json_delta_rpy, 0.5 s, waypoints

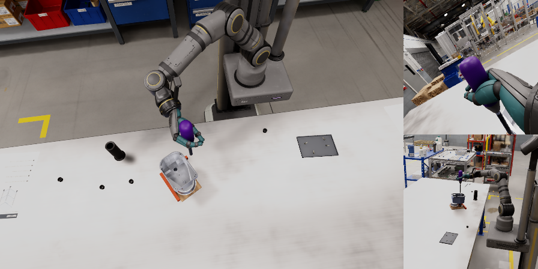R 507 -275 314, 46 85 -27, 87 -48 -4, 0, tips 13 39 103, 18 53 103, 3 42 104. Base. Camera 779 -279 870, -46 1 -89, 11 99 -4

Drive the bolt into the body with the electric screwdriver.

{"arm": {"position": {"x": 1.1, "y": -0.3, "z": 0.0}, "rotation": {"roll": -0.4, "pitch": 0.3, "yaw": 0.0}, "thumb": {"thumb_x": -0.6, "thumb_y": 4.0, "thumb_z": -1.6}, "index": {"index_x": -0.3, "index_y": -0.9, "index_z": -0.5}, "middle": {"middle_x": 0.4, "middle_y": -2.7, "middle_z": -1.2}}, "base": {"forward": 26.3, "left": -63.7, "turn_left": 0.0}}
